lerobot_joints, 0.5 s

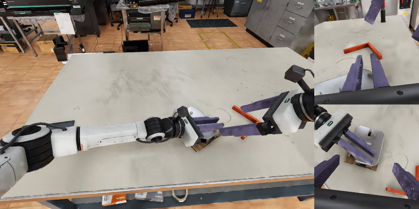R joints 24 59 -15 122 75 -76 -6, 473 -233 928, 43 44 -79, 71 -70 0, 128. L joints 59 13 -90 79 -130 3 11, 518 -207 852, 34 -90 -27, -93 -36 1, 19. Torso joints 332. Base. Camera 151 4 1304, 71 3 -70, 4 -100 0
{"right_j1.pos": 24.3, "right_j2.pos": 59.2, "right_j3.pos": -15.5, "right_j4.pos": 122.2, "right_j5.pos": 75.3, "right_j6.pos": -76.2, "right_j7.pos": -6.1, "right_grip.pos": 100, "left_j1.pos": 58.6, "left_j2.pos": 13.0, "left_j3.pos": -90.3, "left_j4.pos": 79.4, "left_j5.pos": -129.8, "left_j6.pos": 3.4, "left_j7.pos": 11.4, "left_grip.pos": 15, "t1.pos": 332.5, "forward.pos": 0.0, "left.pos": 0.0, "turn_left.pos": 0.0}

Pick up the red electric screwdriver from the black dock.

{"right_j1.pos": 24.3, "right_j2.pos": 59.2, "right_j3.pos": -15.5, "right_j4.pos": 122.2, "right_j5.pos": 75.3, "right_j6.pos": -76.2, "right_j7.pos": -6.1, "right_grip.pos": 100, "left_j1.pos": 59.1, "left_j2.pos": 13.6, "left_j3.pos": -89.1, "left_j4.pos": 81.1, "left_j5.pos": -129.4, "left_j6.pos": 5.2, "left_j7.pos": 11.4, "left_grip.pos": 15, "t1.pos": 332.5, "forward.pos": 0.0, "left.pos": 0.0, "turn_left.pos": 0.0}
